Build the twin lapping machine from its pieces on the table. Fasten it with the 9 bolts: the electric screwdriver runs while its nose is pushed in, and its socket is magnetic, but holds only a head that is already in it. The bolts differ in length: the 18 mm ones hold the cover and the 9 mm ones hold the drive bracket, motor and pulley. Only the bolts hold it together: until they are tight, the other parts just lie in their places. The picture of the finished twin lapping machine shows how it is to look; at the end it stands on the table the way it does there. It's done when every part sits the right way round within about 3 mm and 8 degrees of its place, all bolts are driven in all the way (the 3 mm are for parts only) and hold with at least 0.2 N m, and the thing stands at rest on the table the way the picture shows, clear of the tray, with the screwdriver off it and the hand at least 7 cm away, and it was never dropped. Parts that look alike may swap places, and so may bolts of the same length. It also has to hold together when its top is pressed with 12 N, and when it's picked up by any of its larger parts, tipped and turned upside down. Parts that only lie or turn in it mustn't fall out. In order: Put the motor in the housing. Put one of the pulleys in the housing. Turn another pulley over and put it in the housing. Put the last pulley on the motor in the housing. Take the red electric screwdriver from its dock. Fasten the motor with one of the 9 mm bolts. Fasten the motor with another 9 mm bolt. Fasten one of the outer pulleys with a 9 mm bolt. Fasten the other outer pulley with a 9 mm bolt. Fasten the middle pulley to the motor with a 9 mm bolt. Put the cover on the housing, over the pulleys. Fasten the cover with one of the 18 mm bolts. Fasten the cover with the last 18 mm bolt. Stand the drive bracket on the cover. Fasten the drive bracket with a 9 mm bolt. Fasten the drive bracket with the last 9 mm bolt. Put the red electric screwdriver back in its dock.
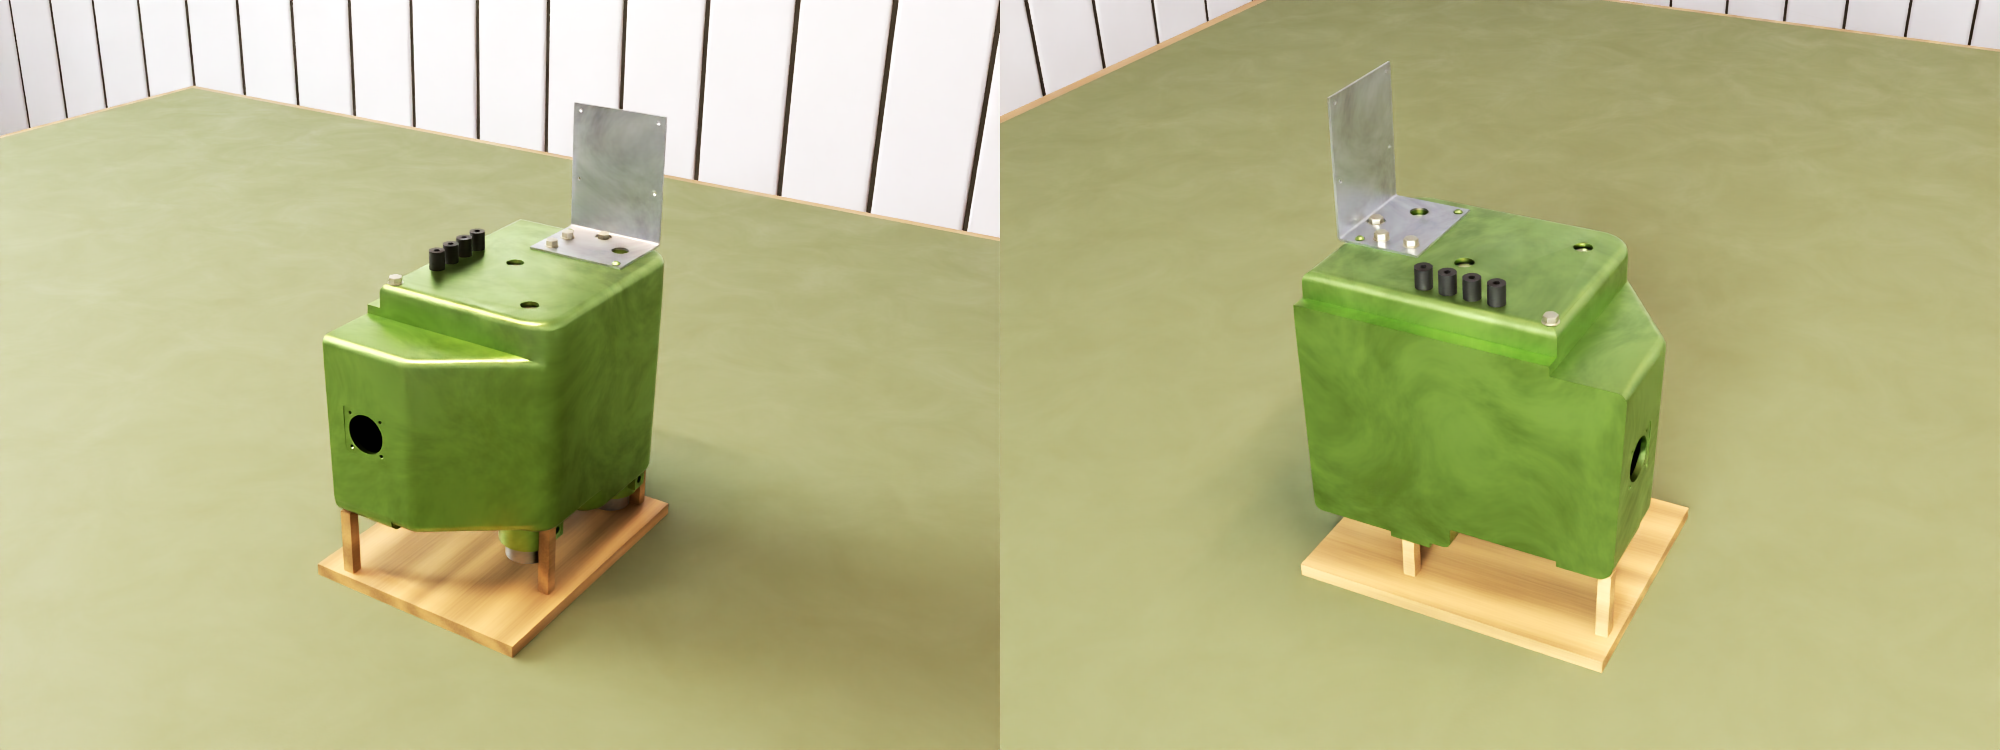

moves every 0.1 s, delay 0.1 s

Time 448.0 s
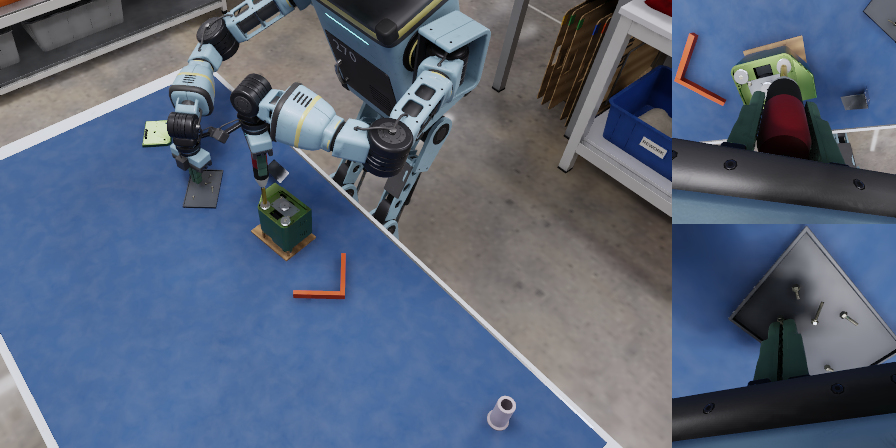C551 R400831556500600500582500443001e417760630 L457765506500600499467501595037e528723480

L500506500
L500507500
hold
hold
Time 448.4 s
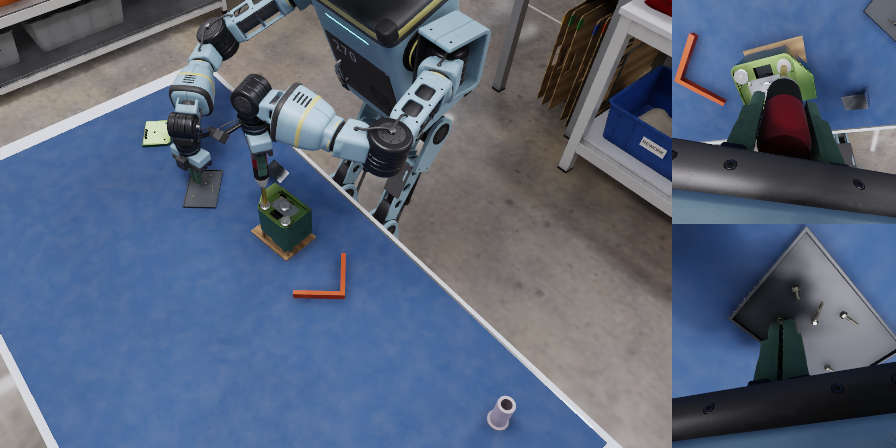C551 R400831556500600500582500443001e417760630 L457765506500600499467501595037e528723480

hold
hold
hold
L500507500
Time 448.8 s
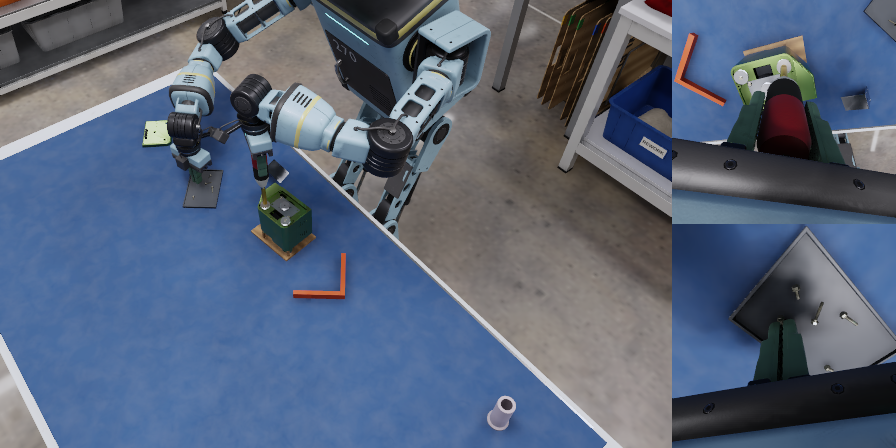C551 R400831556500600500582500443001e417760630 L457765506500600499467501595037e528723480

hold
hold
hold
hold
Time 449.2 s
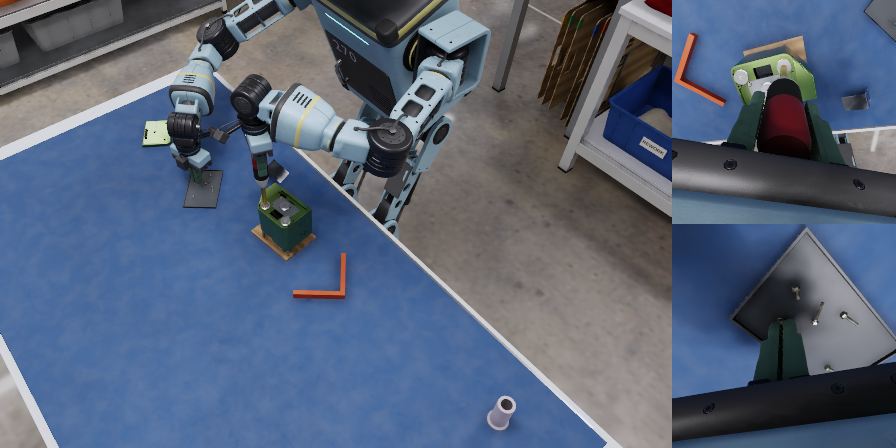C551 R400831557500600500582500443001e417760630 L457765506500600499467501595037e528723480

hold
L500507500
hold
hold
